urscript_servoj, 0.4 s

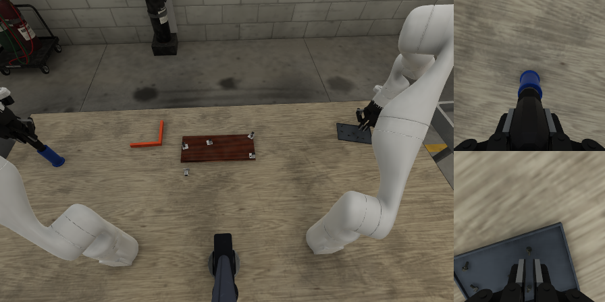R joints -23 50 21 84 -21 50 19, 511 -642 44, 0 0 -100, -53 -85 0, 8. L joints -55 31 -15 91 7 56 26, 418 671 182, 6 1 -100, 22 -98 0, 28. Camera -90 -4 813, 55 -3 -84, -5 -100 0
servoj([-0.4019, 0.8676, 0.3654, 1.4675, -0.3642, 0.8781, 0.3254]) # right
rq_move(231) # right
servoj([-0.9523, 0.5359, -0.2576, 1.5863, 0.1201, 0.9790, 0.4466]) # left
rq_move(171) # left

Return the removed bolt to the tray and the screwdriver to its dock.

rq_move(228) # right
servoj([-0.9503, 0.5462, -0.2549, 1.5979, 0.1223, 0.9565, 0.4450]) # left
rq_move(254) # left
